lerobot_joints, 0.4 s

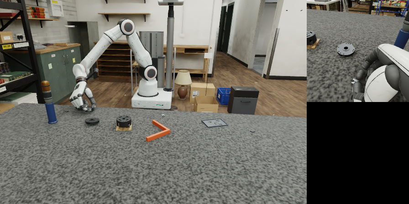R joints 56 20 115 46 65 -97, 493 -278 6, 13 50 -86, 98 -19 4, 0, tips 24 50 155, 26 79 157, 9 62 99, -14 57 88, -30 57 79. Torso joints 330. Base. Camera 1521 212 487, -92 -11 -36, -12 99 1
{"j1.pos": 56.3, "j2.pos": 20.5, "j3.pos": 114.7, "j4.pos": 46.5, "j5.pos": 64.5, "j6.pos": -97.1, "grip.pos": 0, "thumb_x.pos": 24.2, "thumb_y.pos": 50.1, "thumb_z.pos": 154.8, "index_x.pos": 26.1, "index_y.pos": 79.4, "index_z.pos": 156.8, "middle_x.pos": 9.1, "middle_y.pos": 62.2, "middle_z.pos": 98.7, "ring_x.pos": -13.6, "ring_y.pos": 57.1, "ring_z.pos": 88.0, "little_x.pos": -29.8, "little_y.pos": 56.8, "little_z.pos": 79.1, "t1.pos": 330.0, "forward.pos": 0.0, "left.pos": 0.0, "turn_left.pos": 0.0}

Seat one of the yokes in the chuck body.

{"j1.pos": 56.3, "j2.pos": 18.4, "j3.pos": 114.3, "j4.pos": 44.5, "j5.pos": 66.0, "j6.pos": -94.9, "grip.pos": 0, "thumb_x.pos": 24.8, "thumb_y.pos": 56.4, "thumb_z.pos": 151.7, "index_x.pos": 27.2, "index_y.pos": 73.2, "index_z.pos": 153.5, "middle_x.pos": 9.1, "middle_y.pos": 62.2, "middle_z.pos": 92.2, "ring_x.pos": -13.9, "ring_y.pos": 58.0, "ring_z.pos": 81.7, "little_x.pos": -29.9, "little_y.pos": 58.1, "little_z.pos": 75.2, "t1.pos": 330.0, "forward.pos": 0.1, "left.pos": -0.1, "turn_left.pos": 0.0}
